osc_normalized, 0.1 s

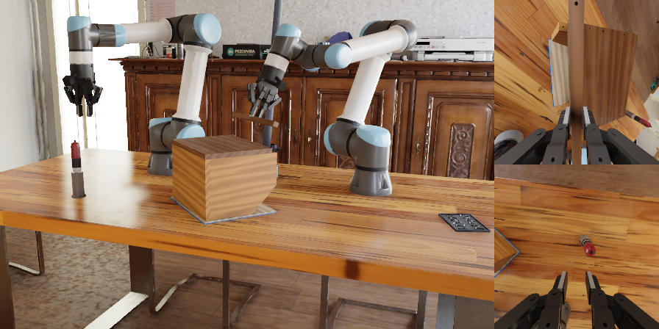R 479 -482 302, 0 0 -100, 11 -99 0, 27. L 305 66 301, 30 -29 -91, 67 -61 42, 16. Camera 1868 602 491, -92 -33 -22, -34 94 0

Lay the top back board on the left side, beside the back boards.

[0.000, 0.000, 0.000, 0.000, 0.000, 0.000, 0.36, 0.011, 0.010, -0.088, 0.000, 0.000, 0.000, 0.76]
